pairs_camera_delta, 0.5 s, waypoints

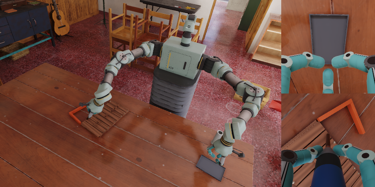R -316 122 1197, -47 48 74, 25 -74 63, 21, tips 0 -18 146, 16 9 146, -17 7 146. L 415 358 1030, -8 77 64, -7 63 -77, 14, tips 0 15 133, 13 -8 133, -13 -8 133. Base. Camera 997, 8 -77 -64

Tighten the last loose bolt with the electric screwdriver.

R: position x=+2 y=-6 z=-7 rotation rx=-0.2 ry=+0.2 rz=-0.2 grip=-15 thumb thumb_x=-1 thumb_y=+19 thumb_z=-10 index index_x=-30 index_y=-11 index_z=-20 middle middle_x=+27 middle_y=-16 middle_z=-20 | L: position x=+0 y=-2 z=-2 rotation rx=-0.2 ry=+0.0 rz=+0.0 thumb thumb_x=+0 thumb_y=+0 thumb_z=+0 index index_x=-1 index_y=+1 index_z=+0 middle middle_x=+0 middle_y=+0 middle_z=+0 | base forward=+0 left=+0 turn_left=+0.0
